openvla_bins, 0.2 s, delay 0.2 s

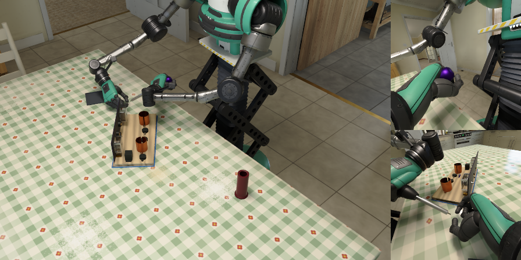R -300 -115 1789, 67 55 50, 6 64 -77, 4, tips 18 33 107, 18 61 108, 6 43 74, -10 40 66, -22 39 59. L -100 -192 1782, 48 21 85, 20 92 -33, 0, tips 35 -64 103, 20 -37 69, 5 -36 69, -9 -31 64, -22 -30 62. Base. Camera 1069, -1 -77 -63

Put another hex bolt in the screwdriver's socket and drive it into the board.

130 116 112 133 134 141 11 128 128 128 128 128 128 128 128 128 128 128 128 128 128 128 127 124 111 134 126 113 0 128 128 128 128 128 128 128 128 128 128 128 128 128 128 128 128 128 128
